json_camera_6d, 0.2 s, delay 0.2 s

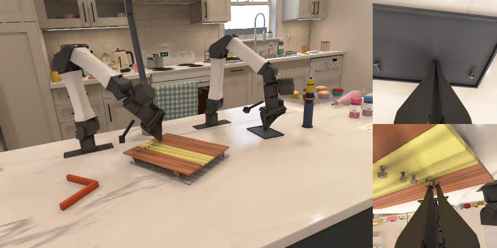R -108 58 1022, 67 56 49, -44 -24 87, 6. L 358 19 1175, 20 93 32, -22 -28 94, 1. Camera 412, -7 -95 -30
{"right": {"position": [-0.108, 0.058, 1.022], "rotation": [-0.601, 0.795, -0.080, -0.436, -0.243, 0.867], "gripper": 0.006}, "left": {"position": [0.358, 0.019, 1.175], "rotation": [-0.956, 0.254, -0.145, -0.216, -0.279, 0.936], "gripper": 0.001}}

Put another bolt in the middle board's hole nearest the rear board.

{"right": {"position": [-0.108, 0.059, 1.023], "rotation": [-0.601, 0.795, -0.080, -0.436, -0.243, 0.866], "gripper": 0.011}, "left": {"position": [0.358, 0.019, 1.175], "rotation": [-0.957, 0.251, -0.145, -0.214, -0.277, 0.937], "gripper": 0.000}}
